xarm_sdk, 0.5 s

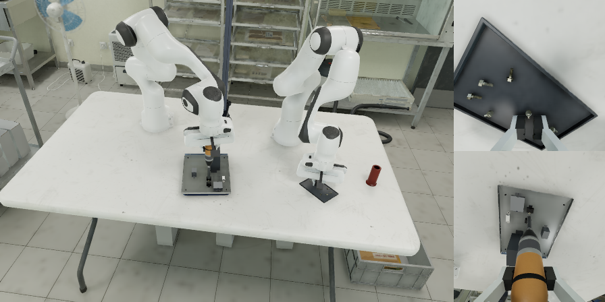R 494 7 209, -16 -6 -99, 33 -94 1, 35. L 416 488 16, -1 0 -100, -11 -99 0, 10. Camera 1648 196 1075, -80 -8 -60, -13 99 4
right.set_servo_cartesian([494.2, 6.8, 208.7, 179.6, 9.7, 19.4])
right.set_gripper_position(371)
left.set_servo_cartesian([415.9, 488.2, 15.9, 179.9, 0.3, -6.2])
left.set_gripper_position(101)

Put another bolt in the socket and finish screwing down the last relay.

right.set_servo_cartesian([494.2, 7.0, 209.7, 179.6, 9.7, 19.4])
right.set_gripper_position(1)
left.set_servo_cartesian([416.0, 488.1, 16.0, 179.9, 0.3, -6.2])
left.set_gripper_position(0)
